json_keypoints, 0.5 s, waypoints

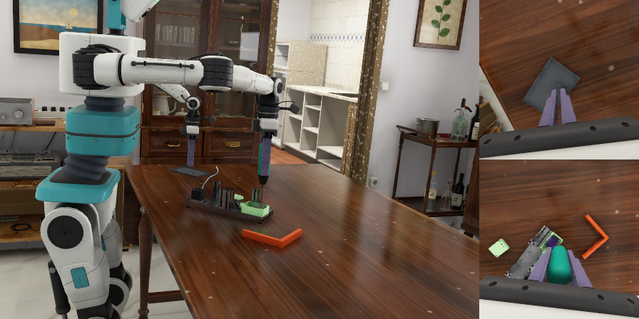R 534 -35 935, 1 0 -100, 0 -100 0, 37. L 301 557 808, 0 0 -100, 7 -100 0, 8. Base. Camera 319 -1539 1292, 9 97 -21, 99 -8 7
{"right": {"points": [532.9, -34.8, 1054.9, 534.1, -6.2, 935.0, 534.2, -62.8, 934.9]}, "left": {"points": [300.9, 557.3, 928.2, 301.5, 543.1, 808.2, 299.5, 571.0, 808.1]}, "base": [0.0, 0.0, 0.000]}

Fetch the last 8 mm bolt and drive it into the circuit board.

{"right": {"points": [531.9, -35.1, 1074.1, 533.8, -24.2, 954.2, 533.9, -44.6, 954.1]}, "left": {"points": [300.7, 557.4, 928.2, 301.5, 542.7, 808.2, 299.0, 571.6, 808.2]}, "base": [0.4, 0.1, 0.000]}
